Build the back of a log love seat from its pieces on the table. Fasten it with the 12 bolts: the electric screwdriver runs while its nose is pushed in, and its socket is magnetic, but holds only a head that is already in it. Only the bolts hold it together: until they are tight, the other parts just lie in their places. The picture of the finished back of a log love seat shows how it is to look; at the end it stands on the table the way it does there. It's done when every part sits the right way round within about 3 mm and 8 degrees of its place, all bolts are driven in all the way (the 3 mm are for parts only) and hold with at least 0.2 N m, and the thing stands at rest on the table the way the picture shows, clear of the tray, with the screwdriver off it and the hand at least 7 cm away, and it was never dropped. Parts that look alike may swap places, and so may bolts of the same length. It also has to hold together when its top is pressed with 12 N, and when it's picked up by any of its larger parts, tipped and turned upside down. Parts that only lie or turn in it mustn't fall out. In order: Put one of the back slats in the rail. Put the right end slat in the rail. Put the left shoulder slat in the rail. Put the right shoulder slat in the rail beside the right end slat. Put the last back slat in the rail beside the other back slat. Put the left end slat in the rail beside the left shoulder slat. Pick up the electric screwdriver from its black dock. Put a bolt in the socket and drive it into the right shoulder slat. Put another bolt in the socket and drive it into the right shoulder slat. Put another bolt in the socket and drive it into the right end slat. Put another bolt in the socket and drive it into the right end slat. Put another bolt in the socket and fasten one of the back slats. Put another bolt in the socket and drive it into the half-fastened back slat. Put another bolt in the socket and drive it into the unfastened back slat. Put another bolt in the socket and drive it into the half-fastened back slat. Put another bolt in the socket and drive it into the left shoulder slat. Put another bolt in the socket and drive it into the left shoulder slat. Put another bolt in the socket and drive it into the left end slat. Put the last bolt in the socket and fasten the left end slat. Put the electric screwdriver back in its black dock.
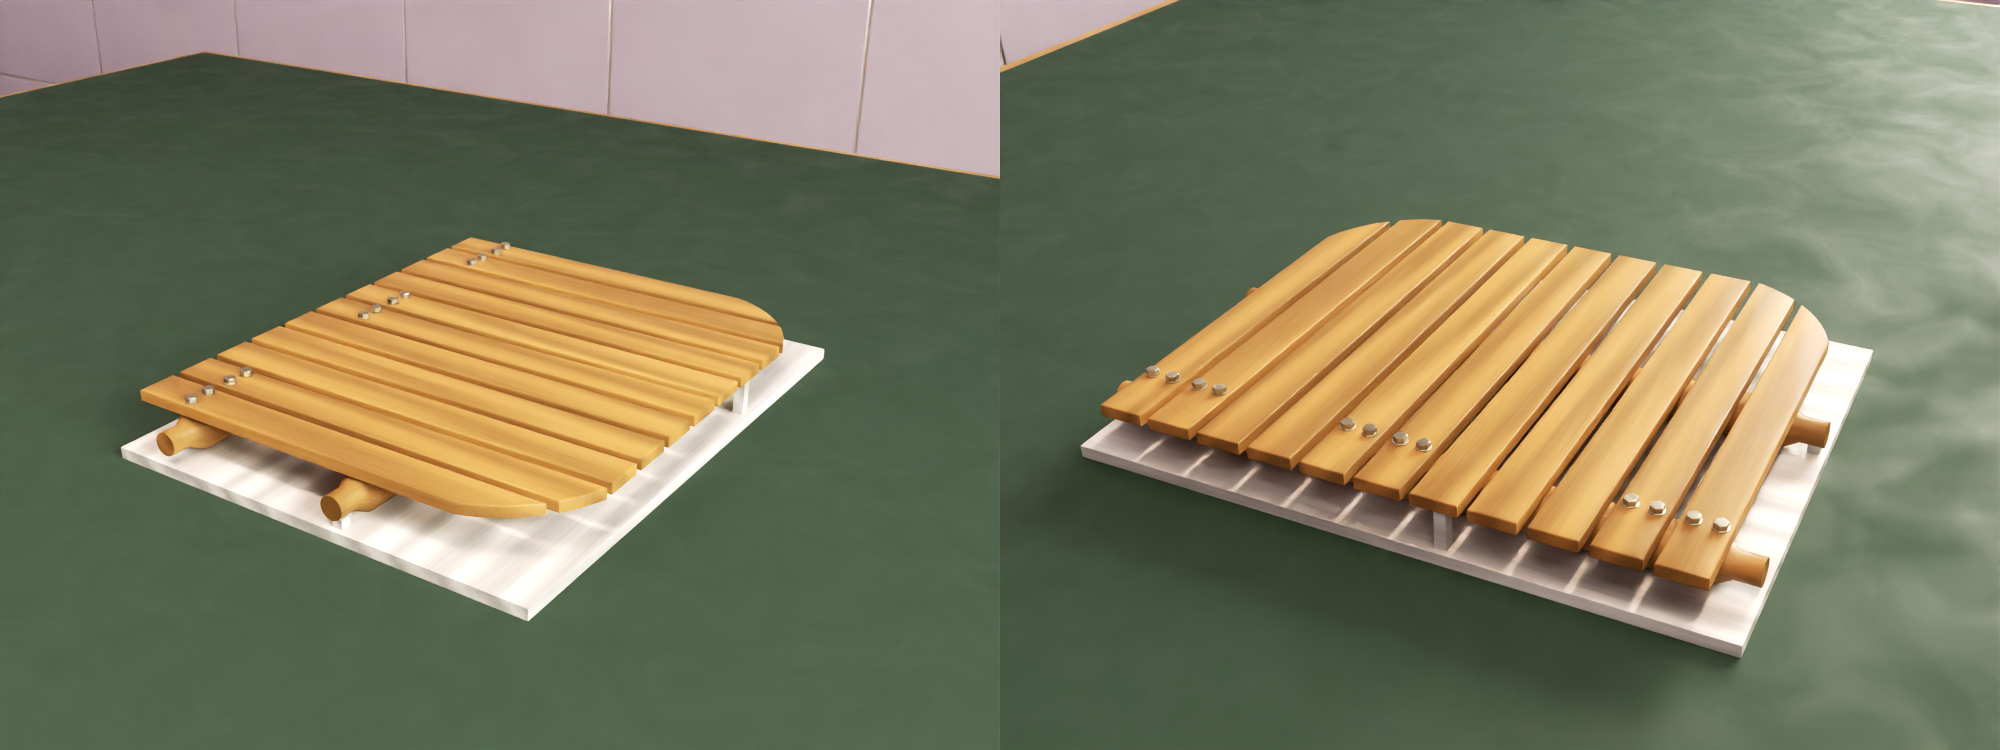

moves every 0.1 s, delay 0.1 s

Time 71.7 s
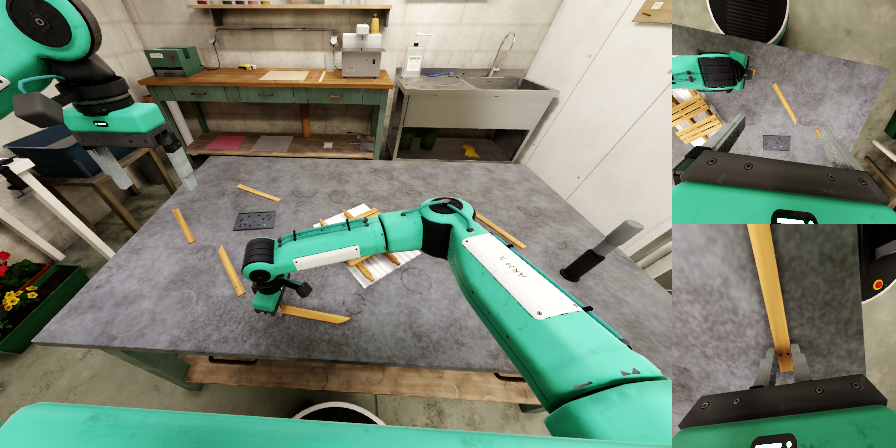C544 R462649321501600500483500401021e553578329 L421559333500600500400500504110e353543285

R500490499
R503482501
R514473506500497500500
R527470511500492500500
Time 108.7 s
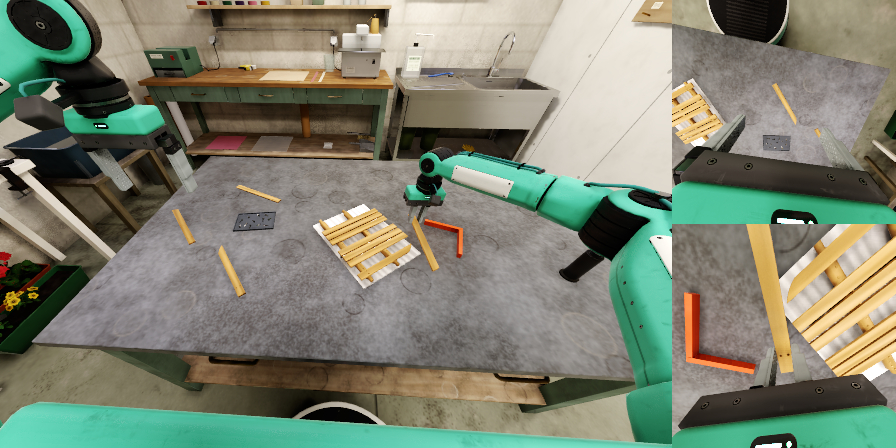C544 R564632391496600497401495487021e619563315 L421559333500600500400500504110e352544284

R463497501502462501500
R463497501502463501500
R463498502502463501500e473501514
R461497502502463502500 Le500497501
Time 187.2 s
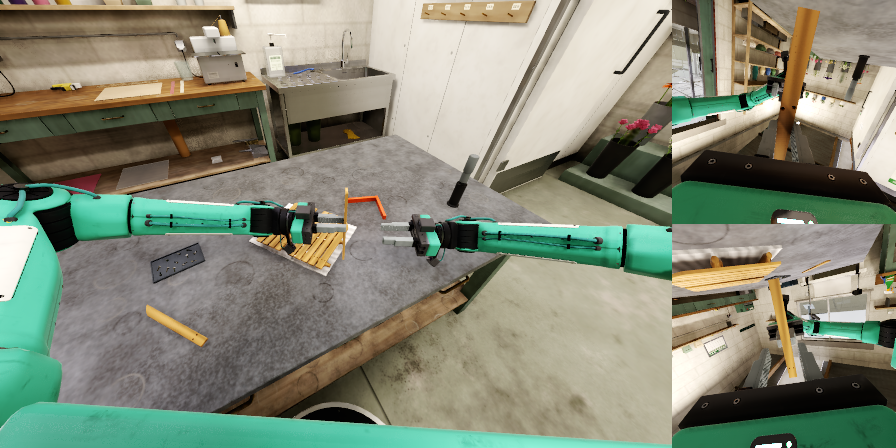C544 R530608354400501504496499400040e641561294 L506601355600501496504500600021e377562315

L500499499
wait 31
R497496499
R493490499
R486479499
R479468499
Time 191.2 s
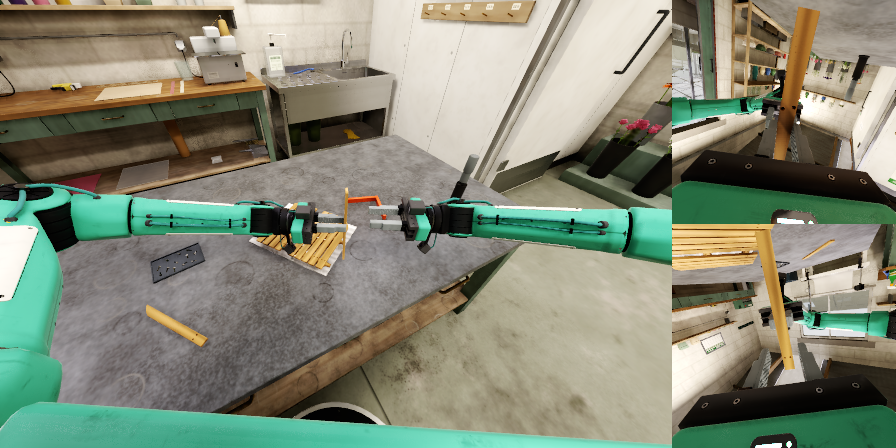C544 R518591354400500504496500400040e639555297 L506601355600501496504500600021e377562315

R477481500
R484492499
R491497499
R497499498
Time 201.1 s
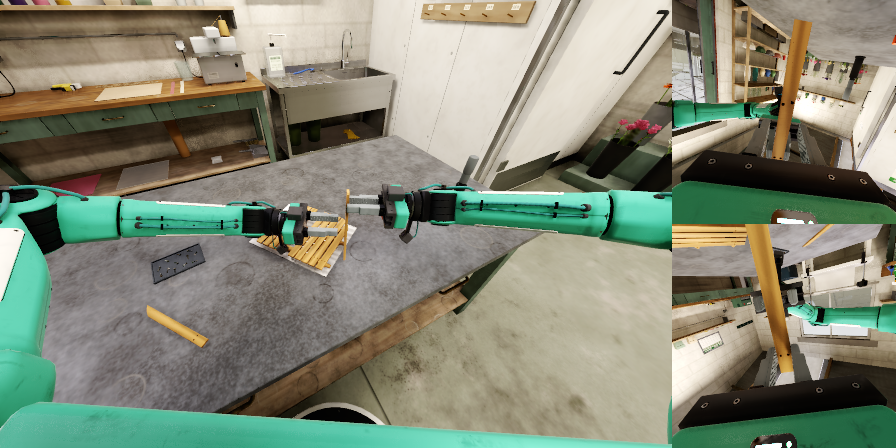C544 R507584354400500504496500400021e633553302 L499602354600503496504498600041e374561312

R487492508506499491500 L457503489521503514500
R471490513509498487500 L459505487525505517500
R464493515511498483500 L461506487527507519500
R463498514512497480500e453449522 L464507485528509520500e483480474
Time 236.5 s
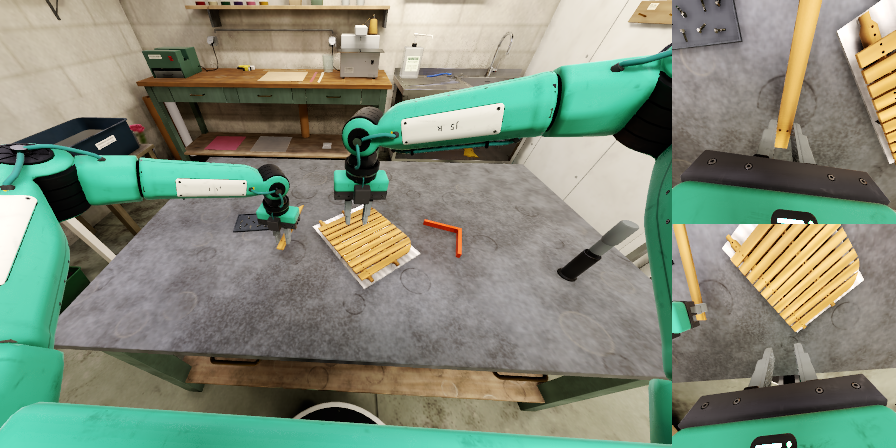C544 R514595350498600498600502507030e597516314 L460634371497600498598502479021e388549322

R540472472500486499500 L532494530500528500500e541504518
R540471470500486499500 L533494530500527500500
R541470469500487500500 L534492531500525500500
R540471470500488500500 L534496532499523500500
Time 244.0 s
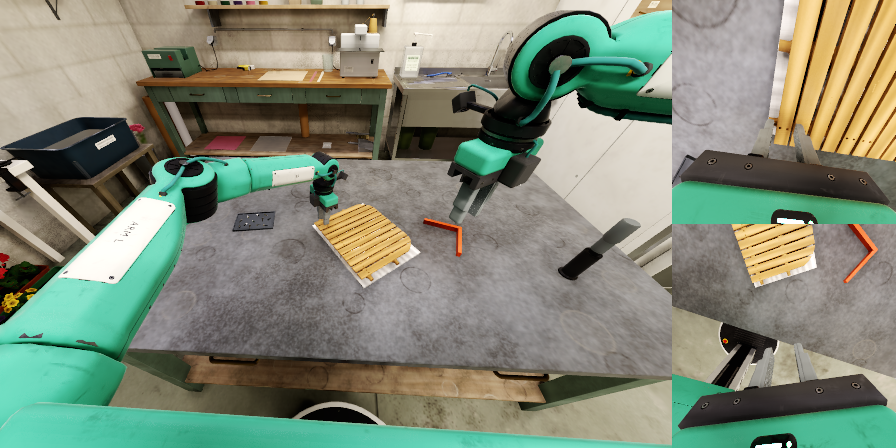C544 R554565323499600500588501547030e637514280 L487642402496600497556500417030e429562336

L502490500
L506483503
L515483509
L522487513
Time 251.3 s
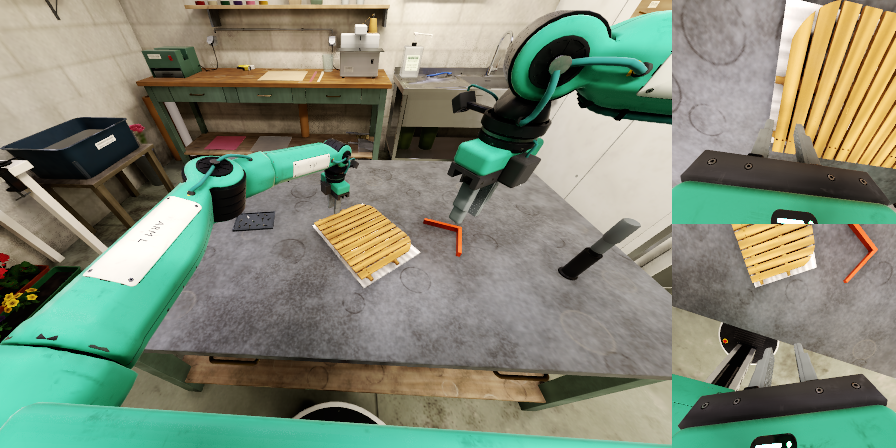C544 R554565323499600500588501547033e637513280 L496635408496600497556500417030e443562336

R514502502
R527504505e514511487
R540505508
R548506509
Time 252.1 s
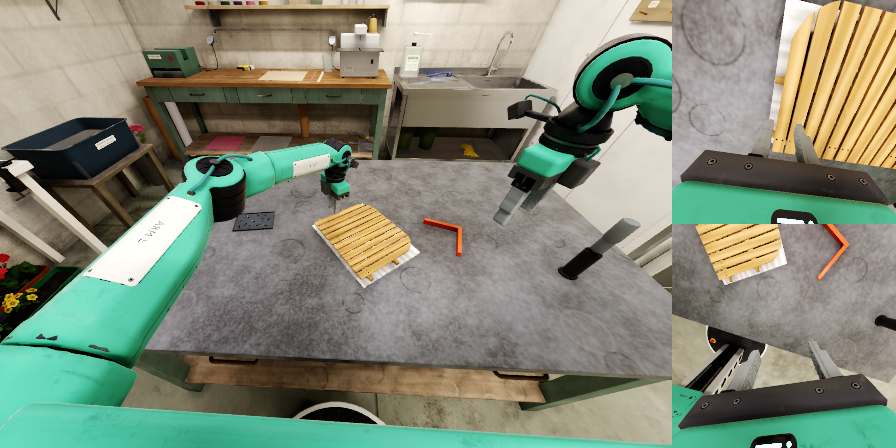C544 R584571330499600500588501547070e650527267 L496635408496600497556500417030e443562336

R551507510
R552508511
R552508512e507513487
R551508512
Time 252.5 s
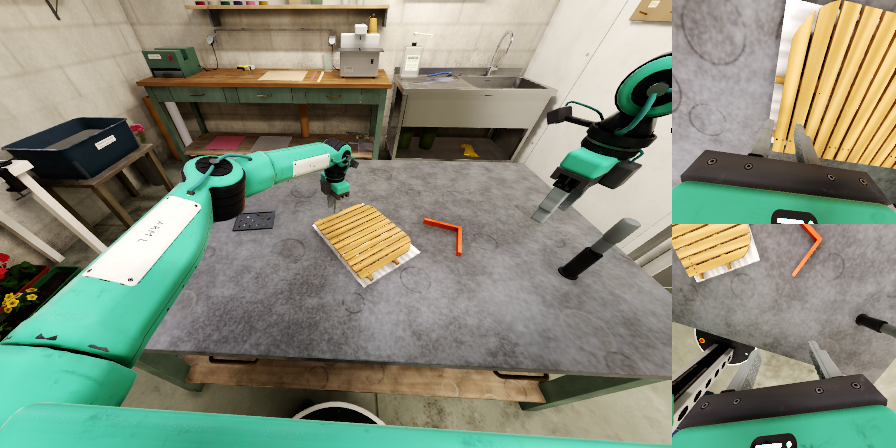C544 R606574335499600500588501547070e656536259 L496634408496600497556500417030e443561336

R550507511
R550507511
R551507512
R552508512e501503500
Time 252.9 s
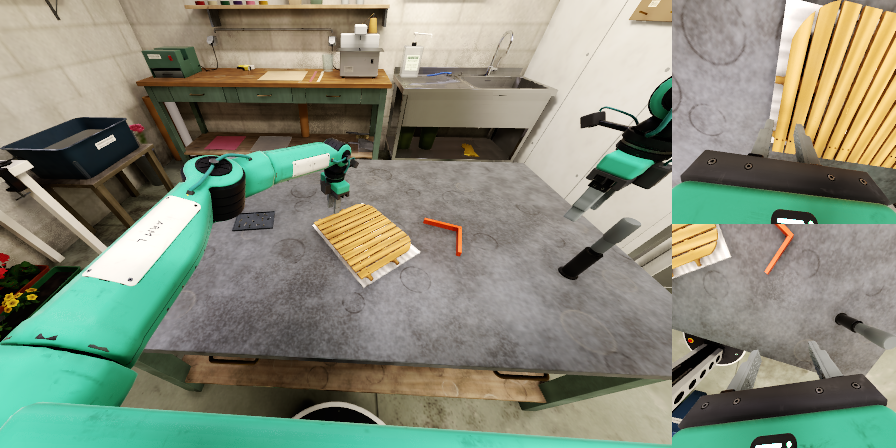C544 R631579341499600500588501547070e659542254 L496634408496600497556500417030e443561336

R551508512
R552508512
R551509511
R551508512
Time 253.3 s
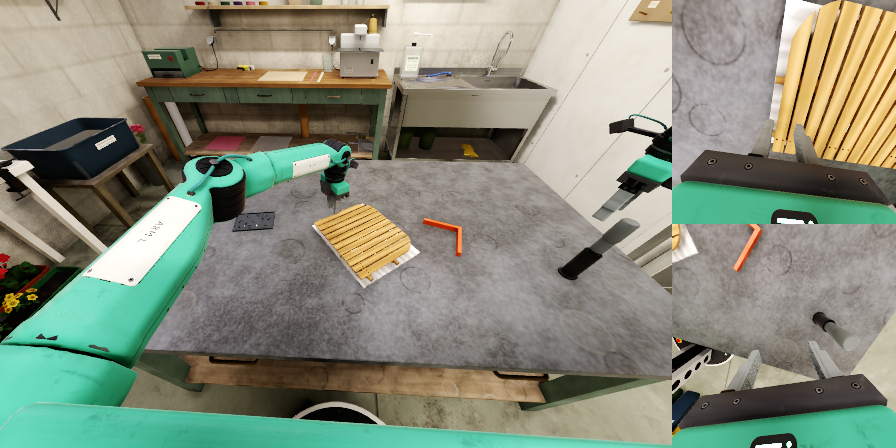C544 R651583346499600499588501547070e659543254 L496635408496600497556500417030e443562336

R549508512e495495515
R544506511
R537503509
R527501507
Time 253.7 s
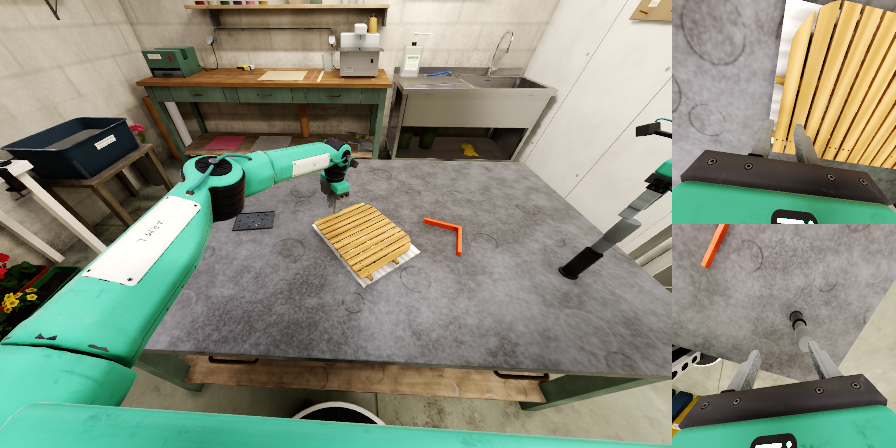C544 R671586351499600499588501547070e657542258 L496634408496600497556500417030e442561336

R517500504 L499499498
R508499502
hold
hold
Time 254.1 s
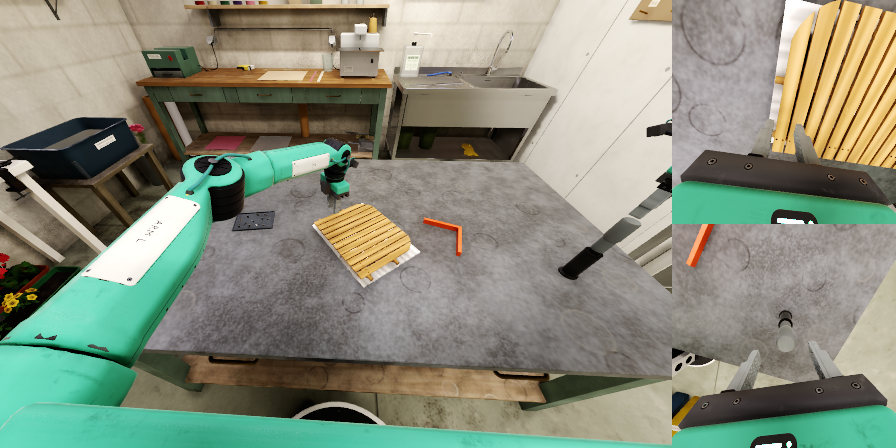C544 R678587352499600500588501547070e656541261 L496634408496600497556500417030e442561336

hold
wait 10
R499498499500500499500
hold
hold
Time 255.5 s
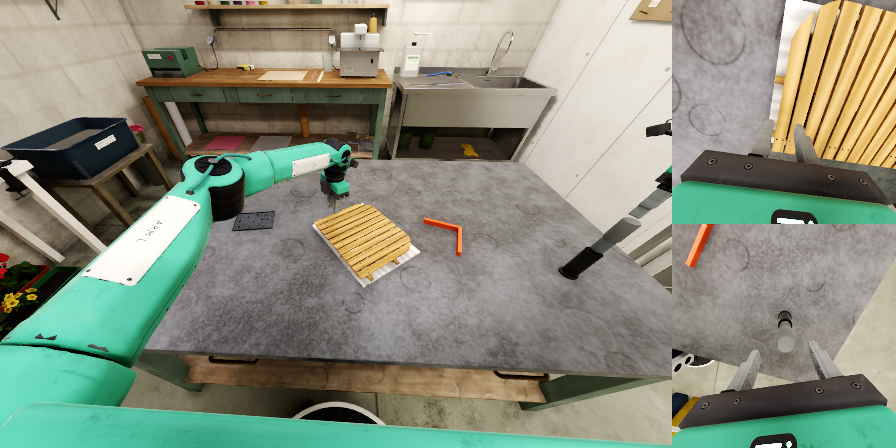C544 R678587352500600500588500547070e656541261 L496634408496600497556500417030e442561336

hold
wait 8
R499503498
R500510496
R501522496
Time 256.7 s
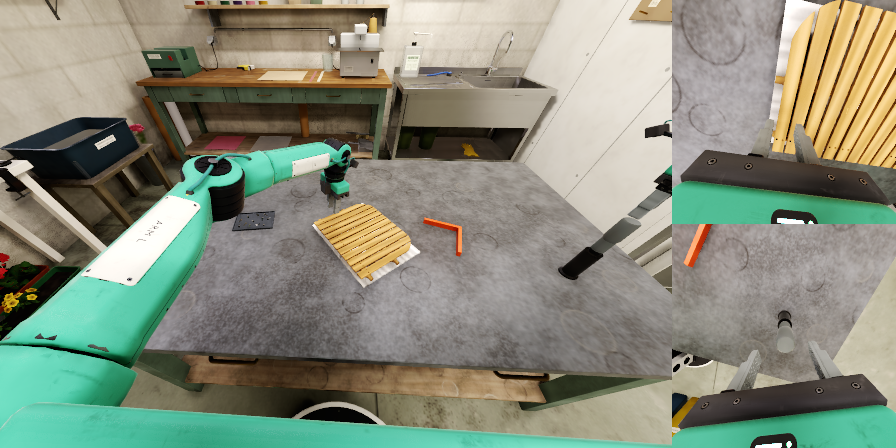C544 R678588352500600500588500547070e656542261 L496634408496600497556500417030e442561336

R500531496
R499537498
R499535499
R499529499e500504504
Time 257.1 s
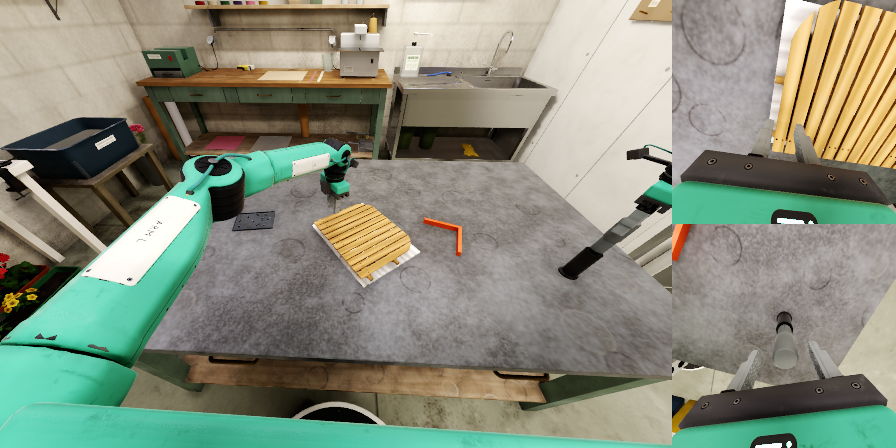C544 R679602352500600500588500547070e657546260 L496634408496600497556500417030e442561336

R498523498
R498515498
R499510499
R499504500
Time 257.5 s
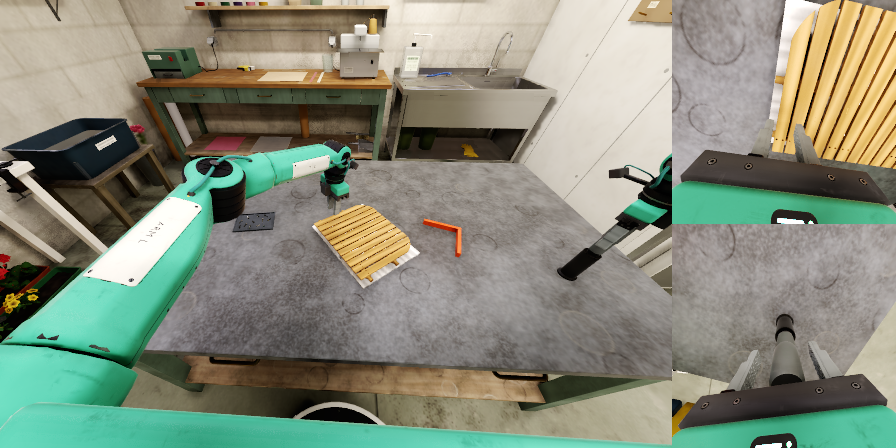C544 R679613351500600500588500547070e658549260 L496636408496600497556500417030e443562336

hold
hold
R499498498500501500460
R499498499500501500460
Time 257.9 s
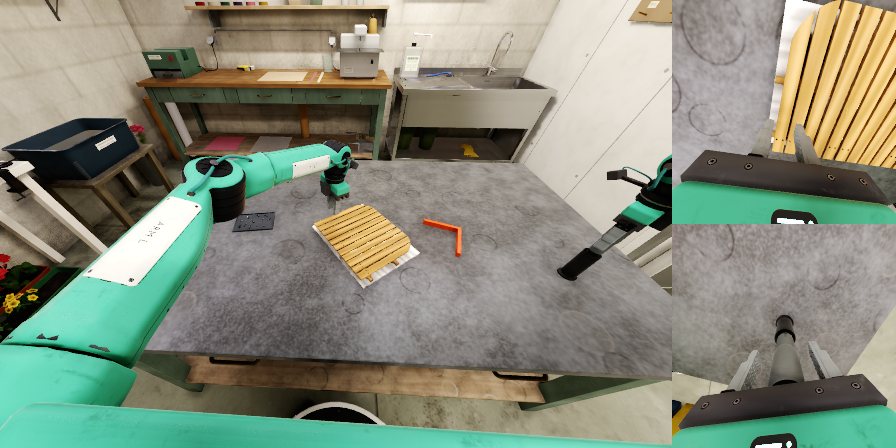C544 R679614351500600500589500547070e658549260 L496635408496600497556500417030e443562336

R499498499500500500460
R499498499500500500460
R497499498500500500490
R497498498500500500490
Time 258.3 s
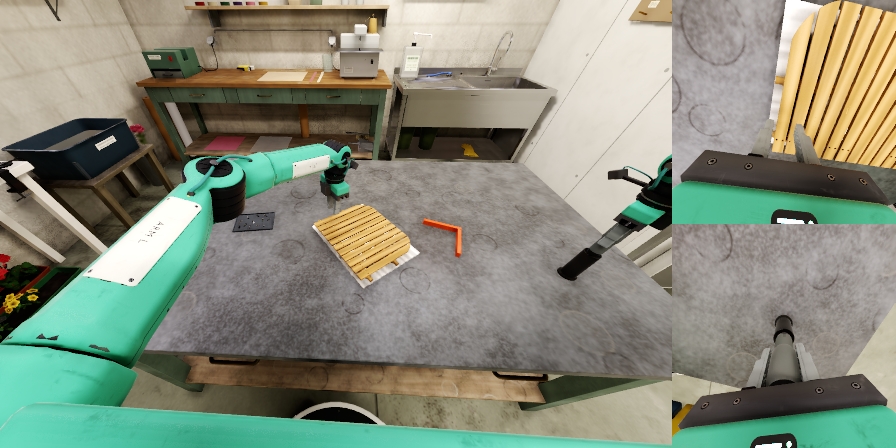C544 R679614352501600500589499546034e658549260 L496635408495600497556500417030e442562336

R497498498500500501490
hold
hold
hold
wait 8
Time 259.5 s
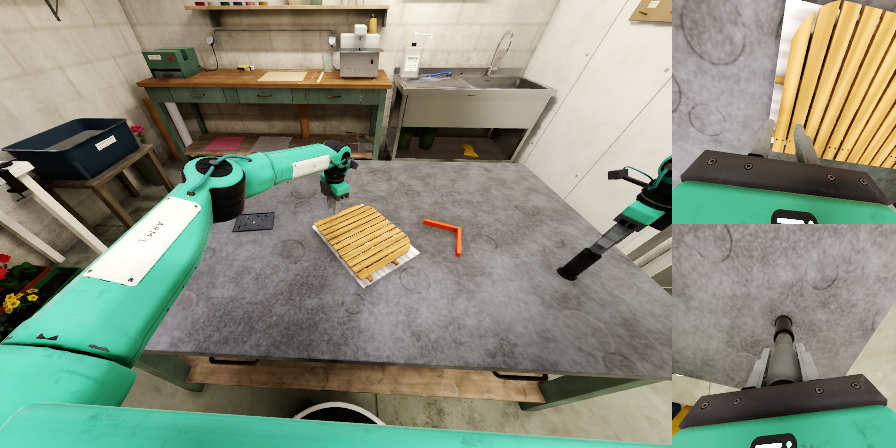C544 R679614352501600501589499546034e658550260 L496635408496600497556500417030e442562336

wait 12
R497496498
R497491498
R497481498
R498468499
R499460499
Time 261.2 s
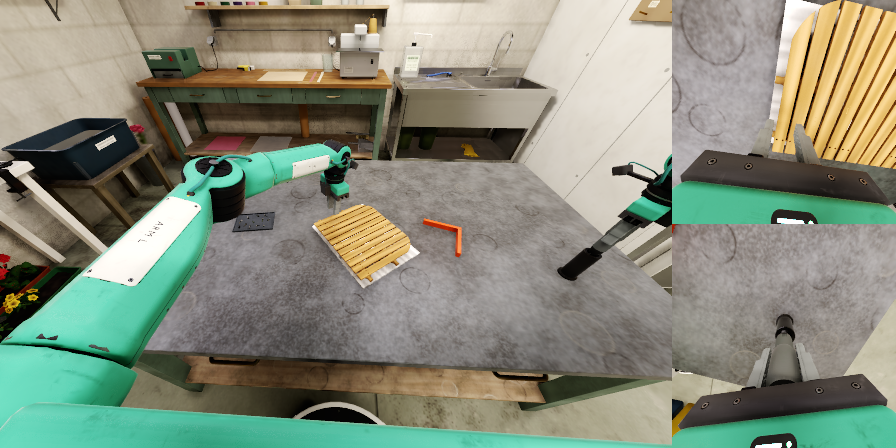C544 R678607351500600500589500546034e658548259 L496635408496600497556500417030e442562336

R499457499
R499459498
R498463499e495487507
R498470499
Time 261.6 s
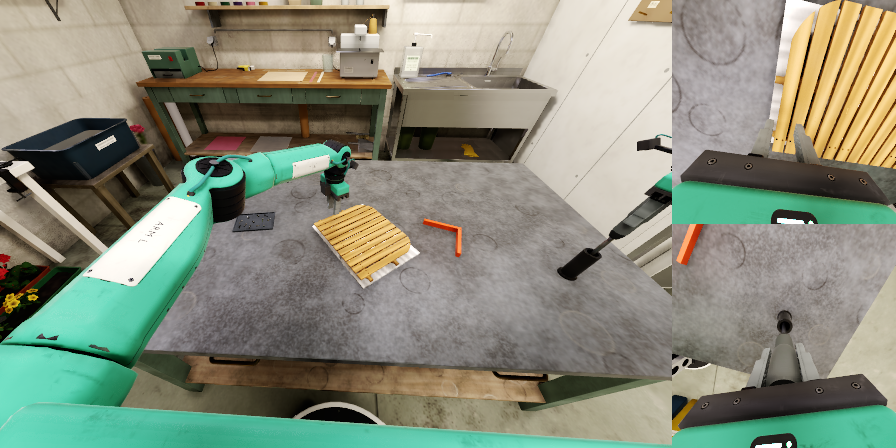C544 R679592351500600500589500546034e657545260 L496635408496600497556500417030e442562336

R498479499
R499488499
hold
R499497499
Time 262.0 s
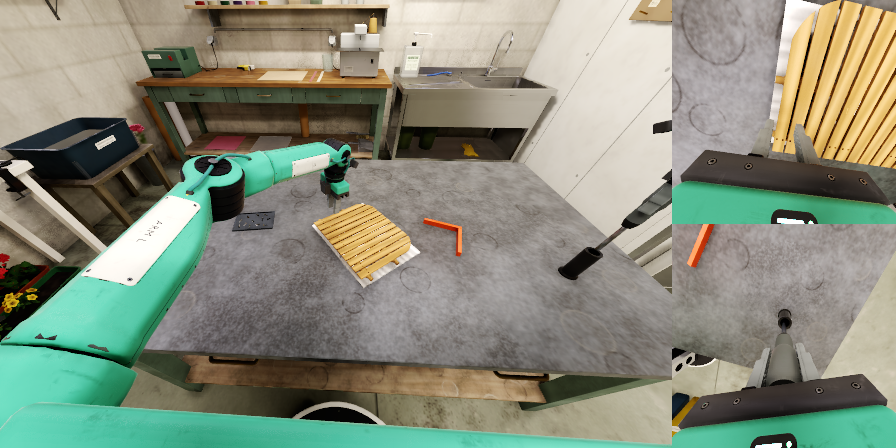C544 R679585351500600500589500546034e656541260 L496634408496600497556500417030e442561336

hold
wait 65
R498497499 L499499499500500500479
R495494499500499500500 L494499498500499500500
R491489500500498500500 L487499497500497500500
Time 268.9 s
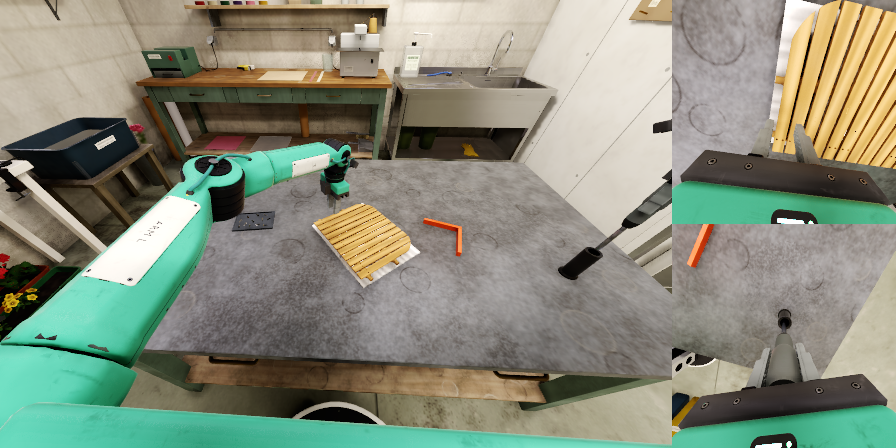C544 R678585351500600500589500546034e656541261 L496634408495600497556500417022e442561336

R478488503500496499500 L474499497501493500500
R461490506500493499500 L462499496501489500500
R450494507500490500500 L453498496501484499500
R445497507500488501500e497494507 L450497495501480499500
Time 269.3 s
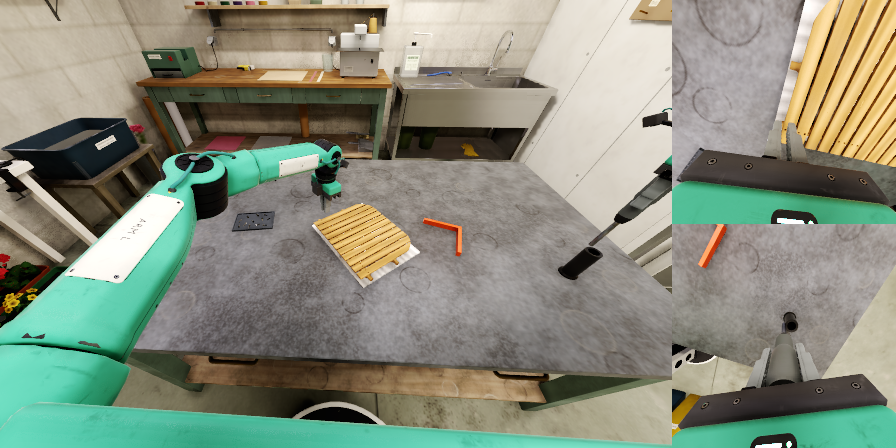C544 R670582353501600500586499551034e656540261 L486635407495600497563501423008e432560336

R444499507500486501500 L450498494501477499500
R444499507500485500500 L452499494501476500500
R445500507500484500500 L452500494501475500500
R446500507500483501500 L452498494501474499500e465494489
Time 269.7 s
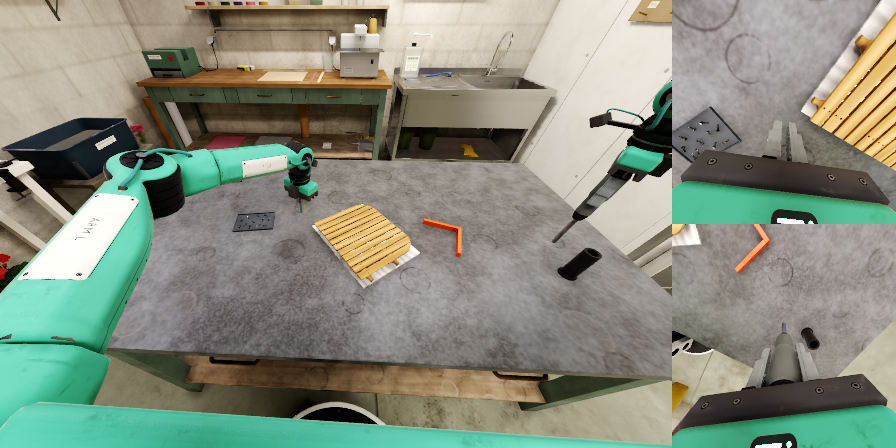C544 R647582356501600500574500567034e655539264 L466635405497600498585501447008e413557333

R447500506500481501500e491492517 L450498494501473499500
R447500506500480500500 L451498495501474499500
R447498507501480500500 L452498495501477499500
R447501508500479500500e486491525 L452500494501479499500
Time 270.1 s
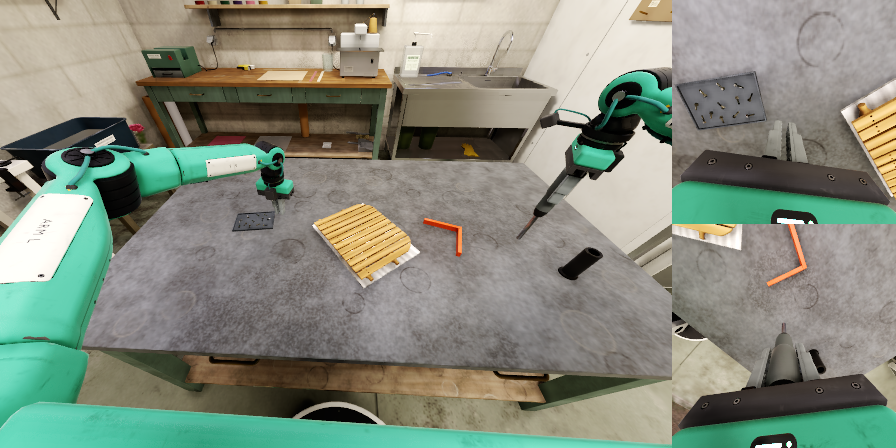C544 R625583359500600500553500584034e652536270 L446634403499600499599501483008e397554327

R448499508500479501500 L457499495501482500500
R448500506500478500500 L462500495500486500500
R449501505500477500500 L471500496500491500500
R450500506500477500500e480492527 L479500497500495500500
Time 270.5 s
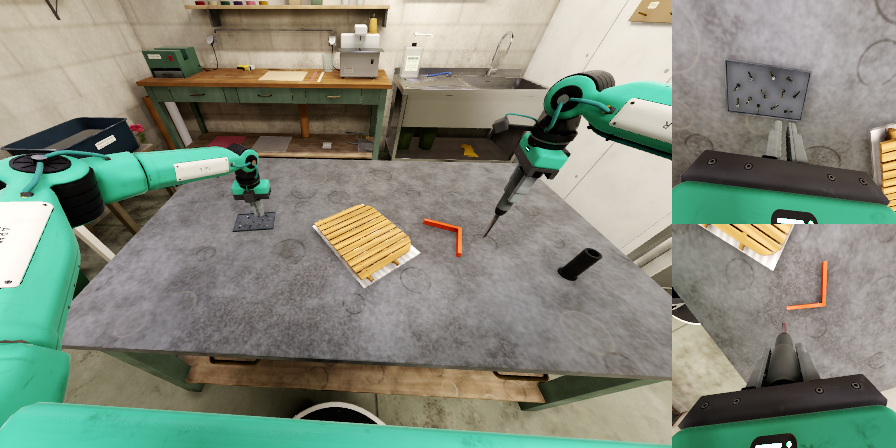C544 R603584362500600500525500597034e647533279 L428635401500600500600500510008e386553321

R451500506500477501500 L488500498500498500500
R451498507501477501500 L495500498
R451499507501477500500e474494529
R450500507500477500500
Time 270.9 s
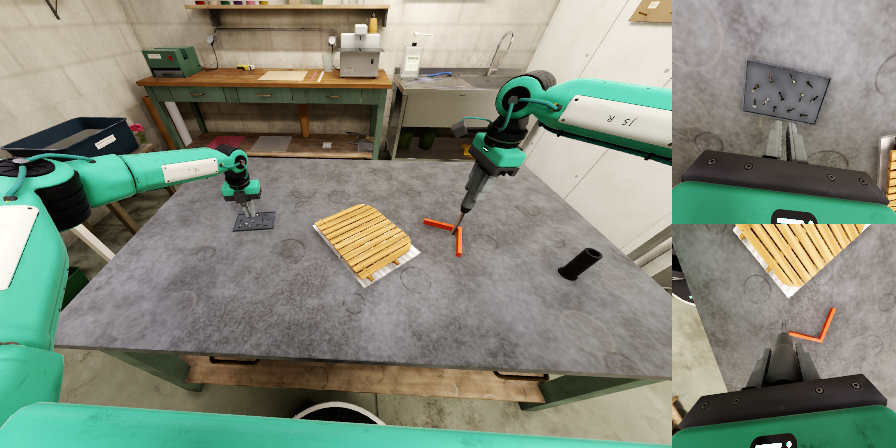C544 R582584365500600500491500600034e638530290 L423635400500600500599500514008e383554319

R449500507500477500500
R450501507500477500500
R450501507500477500500e467498528
R451500507500478501500
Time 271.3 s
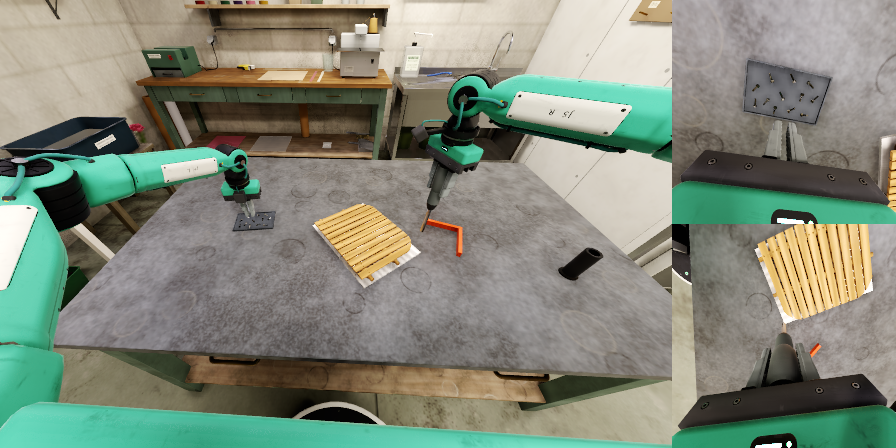C544 R560585369500600500457500590034e626528302 L423635400500600500599500514008e383553319

R451500506501478501500
R449500506501478500500e462500526
R450499507500478500500
R449498508500478500500
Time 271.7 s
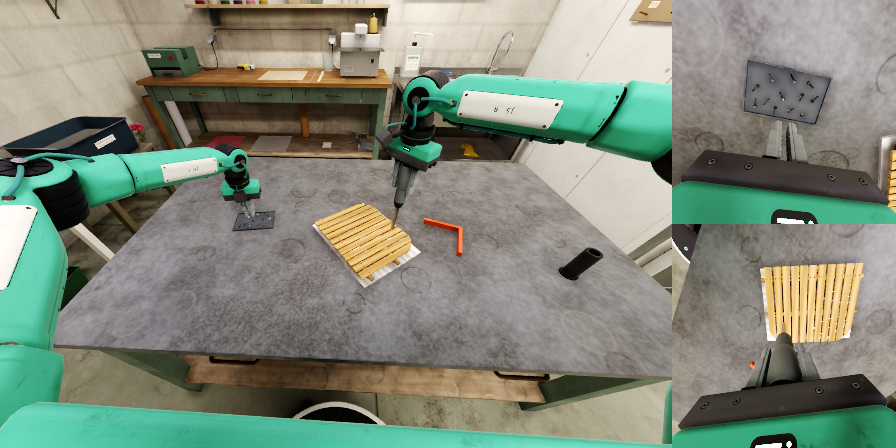C544 R539586372500600500431500572034e612528312 L423635400500600500599500514008e383553319

R450499507501480500500
R450498506501481500500
R449499505500481501500e454504517
R448501505500481501500
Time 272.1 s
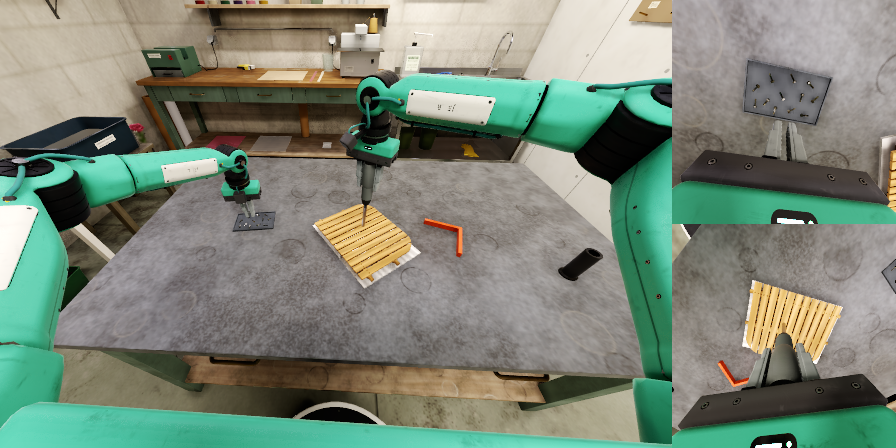C544 R518586375500600500412500548034e594529321 L423635400500600500599500514008e383554319

R446501506501483500500
R447500507501485500500
R447500506501485500500
R449501506501487500500
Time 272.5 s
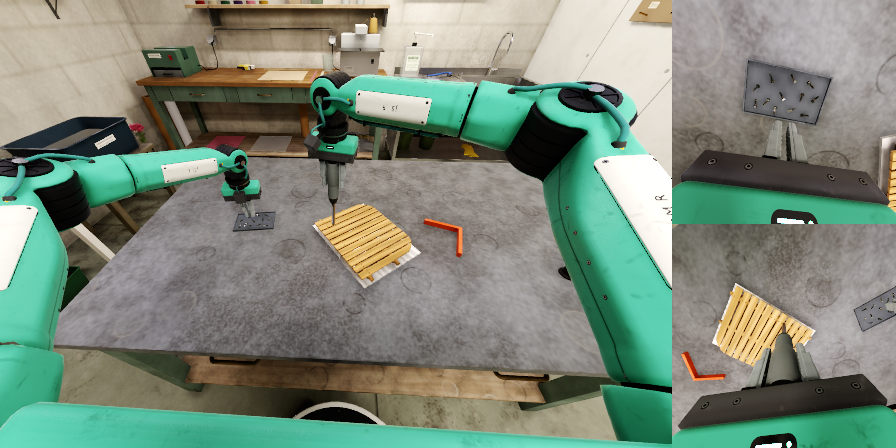C544 R494587378500600500403500523034e573531326 L423635400500600500599500514008e383554319

R453502505500489501500
R459504504500492501500
R471506503501495500500
R485509501501497500500
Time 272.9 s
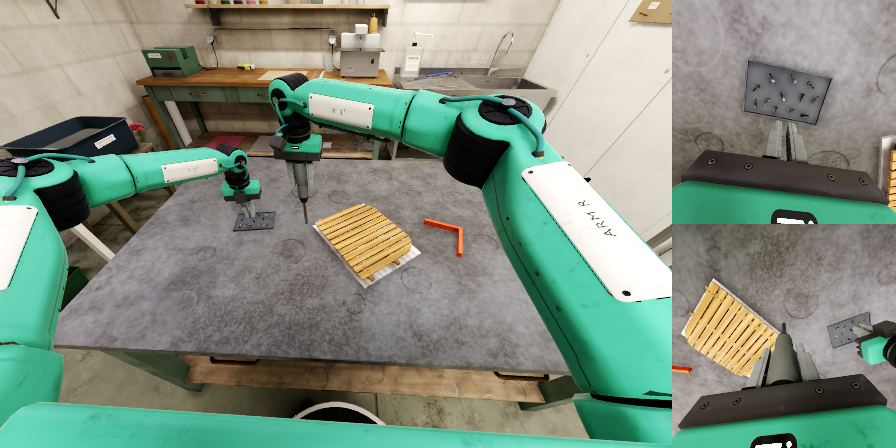C544 R474589380500600500400500507034e552535327 L423635400500600500599500514008e383553319

R496507500
hold
R501498499
hold
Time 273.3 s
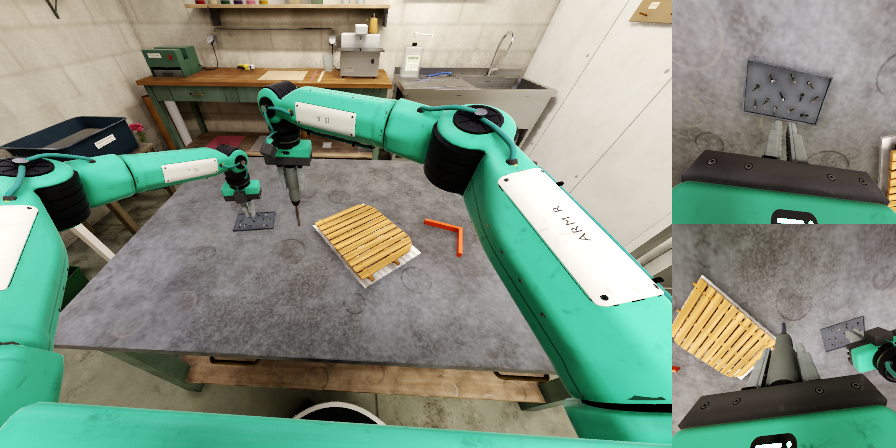C544 R470592381500600500400500504034e547538327 L423635400500600500599500514008e383553319

hold
hold
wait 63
L501499499500501500500
L499499501500506500500
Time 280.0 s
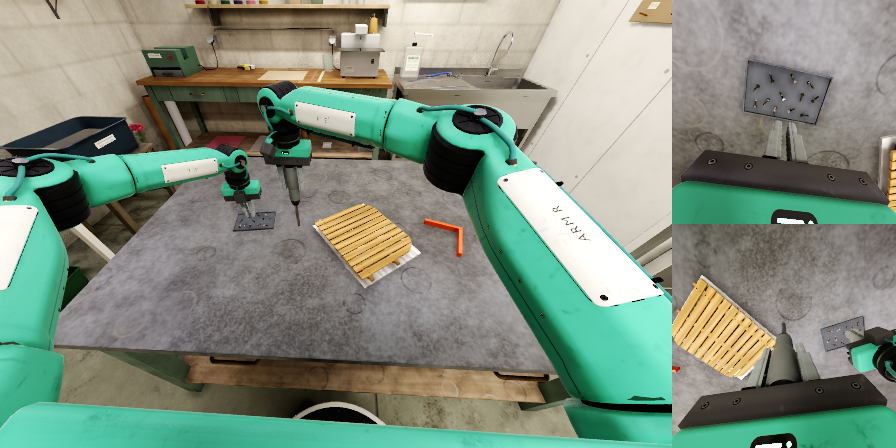C544 R469592381500600500400500504034e547538327 L423635400500600500599500514008e383553319

L498500503500514500500
L497501505501527501500
L497502506501539501500
L498502506501546501500
